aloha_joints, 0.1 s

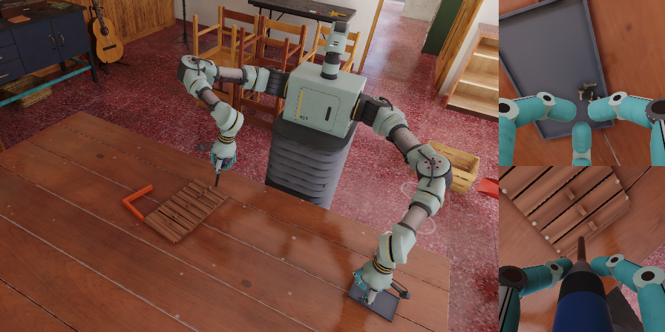R joints 110 45 -114 118 -116 102 23, 428 -251 156, -3 -16 -99, -96 -26 7, 21, tips 0 -18 146, 17 9 146, -17 8 146. L joints 95 42 -124 64 -93 76 2, 584 396 31, 0 0 -100, 99 12 0, 14, tips 0 15 133, 13 -7 133, -13 -8 132. Torso joints 312. Base. Camera 1290 244 997, -71 -30 -64, -45 89 8
[1.652, 0.735, -2.161, 1.120, -1.628, 1.324, 0.042, 0.10, 0.000, 0.015, 0.133, 0.013, -0.007, 0.133, -0.013, -0.008, 0.132, 1.918, 0.780, -1.990, 2.063, -2.019, 1.772, 0.400, 0.15, 0.000, -0.018, 0.146, 0.017, 0.009, 0.146, -0.017, 0.008, 0.146, 0.312, 0.000, 0.000, 0.000]

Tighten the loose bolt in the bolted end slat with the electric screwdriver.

[1.652, 0.736, -2.161, 1.121, -1.629, 1.323, 0.042, 0.10, 0.000, 0.015, 0.133, 0.013, -0.008, 0.132, -0.013, -0.008, 0.132, 1.847, 0.807, -1.904, 2.063, -1.978, 1.673, 0.439, 0.04, -0.002, 0.001, 0.136, -0.013, -0.006, 0.126, 0.012, -0.006, 0.125, 0.312, 0.000, 0.000, 0.000]
